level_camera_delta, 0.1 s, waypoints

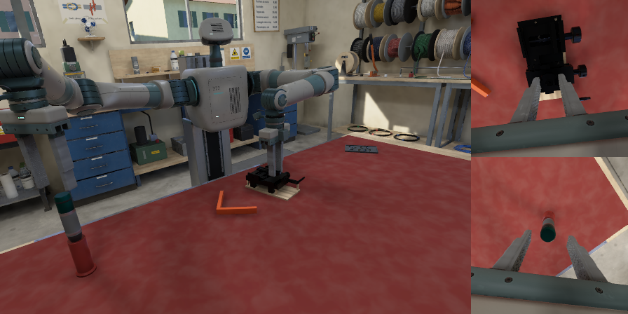R -414 234 542, 0 100 0, -96 0 27, 69. L 121 401 911, 1 100 0, 66 0 75, 35. Base. Camera 481, -2 35 94, 100 7 0

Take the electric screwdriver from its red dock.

R502514500500500500497 L500504500500500501490 B500500500
